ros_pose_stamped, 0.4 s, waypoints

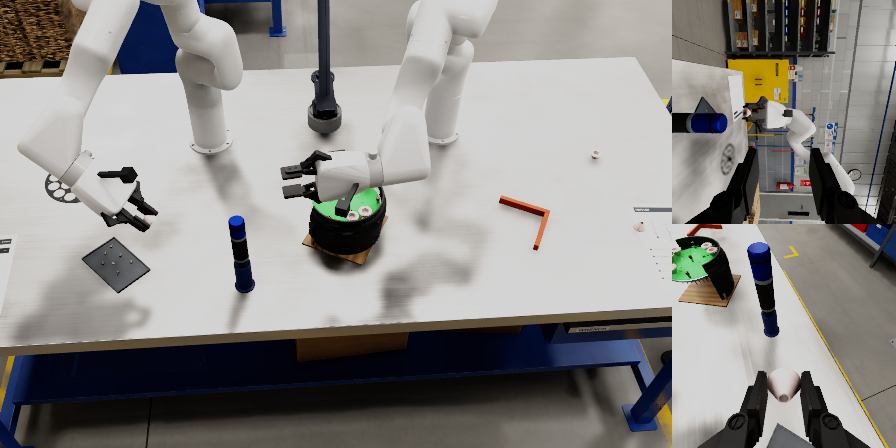R 542 -434 223, 27 72 -64, 94 -35 0, 31. L 575 -105 340, 13 -99 -3, 1 -2 100, 47. Camera 1558 -117 1337, -65 7 -75, 8 100 2
right_pose: {position: {x: 0.5418, y: -0.4337, z: 0.2229}, orientation: {x: -0.742, y: -0.517, z: -0.349, w: 0.244}}
right_gripper: {position: 0.0307}
left_pose: {position: {x: 0.5749, y: -0.1053, z: 0.3400}, orientation: {x: 0.715, y: 0.046, z: 0.043, w: 0.697}}
left_gripper: {position: 0.0466}

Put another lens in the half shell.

right_pose: {position: {x: 0.5486, y: -0.2871, z: 0.2984}, orientation: {x: -0.645, y: -0.449, z: -0.506, w: 0.354}}
right_gripper: {position: 0.0152}
left_pose: {position: {x: 0.5783, y: -0.1297, z: 0.3409}, orientation: {x: 0.707, y: 0.045, z: 0.046, w: 0.704}}
left_gripper: {position: 0.0444}
